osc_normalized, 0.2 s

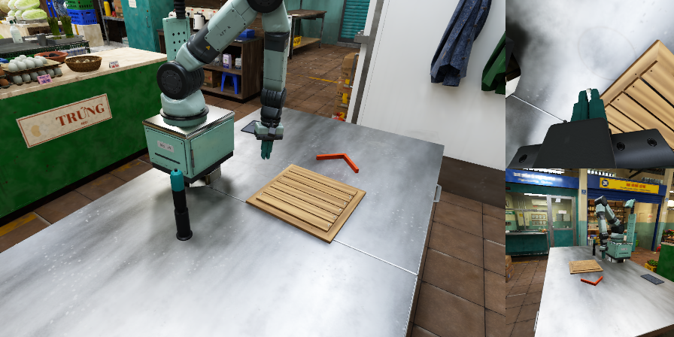R 236 128 100, -6 -5 -100, 71 70 -8, 6. Camera 711 -725 649, -45 72 -53, 84 54 2

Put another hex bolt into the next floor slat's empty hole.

[0.156, -0.214, -0.017, 0.121, 0.100, -0.138, 1.00]
